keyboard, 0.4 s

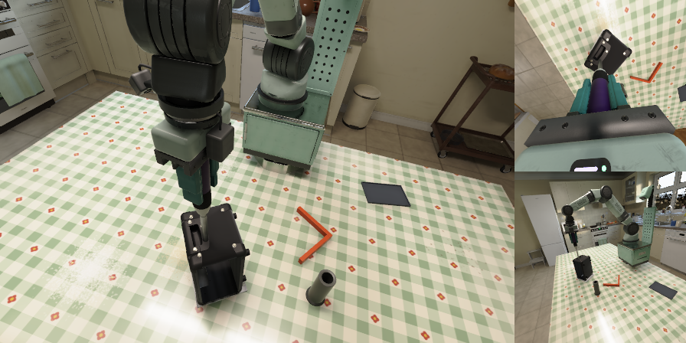R -59 288 255, 0 100 0, 41 0 91, 30. Camera 651, 6 70 71, 100 -9 0

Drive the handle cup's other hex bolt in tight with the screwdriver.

> x30
